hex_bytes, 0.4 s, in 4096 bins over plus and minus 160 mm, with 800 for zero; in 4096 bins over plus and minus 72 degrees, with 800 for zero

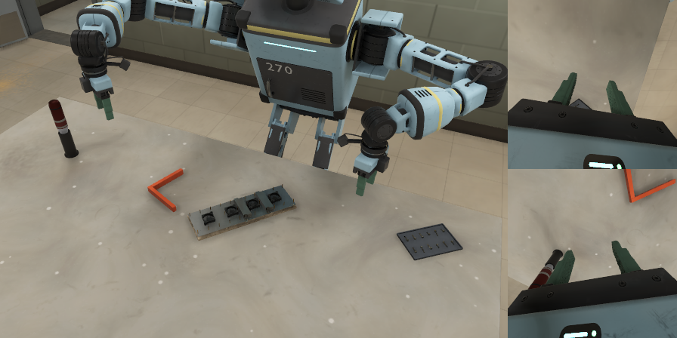R -449 680 1100, -1 100 -1, 57 0 -82, 66. L 314 814 907, 0 100 0, 62 0 78, 54. Base. Camera 921, 0 64 77, 100 0 0

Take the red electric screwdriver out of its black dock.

76862D7198097FD7EB6547FA804805800800800835800800800
